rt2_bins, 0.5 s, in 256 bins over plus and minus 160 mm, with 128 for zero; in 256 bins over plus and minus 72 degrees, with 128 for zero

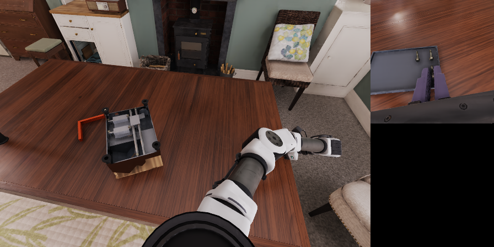R 774 -278 23, 30 77 -57, 95 -27 14, 8. Base. Head 11 48. Camera 247 15 688, 66 13 -74, 19 -98 0

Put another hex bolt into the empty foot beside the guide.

0 132 177 152 118 131 141 255 128 128 128 128 128
